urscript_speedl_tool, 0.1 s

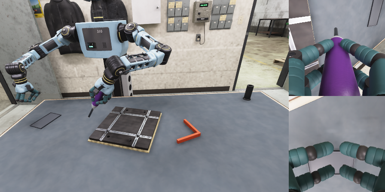R -743 442 837, 0 100 0, 35 0 94, 6, tips 19 -11 109, 19 11 109, -19 11 109, -19 -11 109. L -250 351 665, -56 80 22, -76 -60 25, 8, tips 19 12 130, 19 -12 129, -19 -10 129, -19 11 129. Base. Camera 548, -2 46 89, 100 5 0

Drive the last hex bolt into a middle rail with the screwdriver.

speedl(in_tool([0.000, 0.000, 0.000, 0.00, 0.00, 0.00]), a=5) # right
rq_move(241) # right
set_thumb([0.000, 0.000, 0.000]) # right
set_index([0.000, 0.000, 0.000]) # right
set_middle([0.000, 0.000, 0.000]) # right
set_ring([0.000, 0.000, 0.000]) # right
speedl(in_tool([-0.014, -0.163, -0.139, 0.68, -0.14, 0.58]), a=5) # left
rq_move(255) # left
set_thumb([0.000, 0.000, 0.000]) # left
set_index([0.000, 0.000, 0.000]) # left
set_middle([0.000, 0.000, -0.009]) # left
set_ring([0.000, 0.000, 0.000]) # left
set_base([0.000, 0.000, 0.00])
